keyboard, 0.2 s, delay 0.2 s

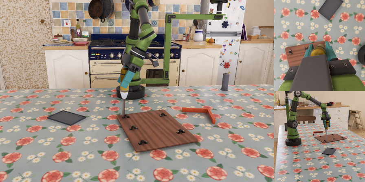R -57 252 897, -46 88 -9, -31 -6 95, 41. Camera 433, 0 31 95, 100 -1 0

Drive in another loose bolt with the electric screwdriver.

> a3 w5 k2 l1 x40
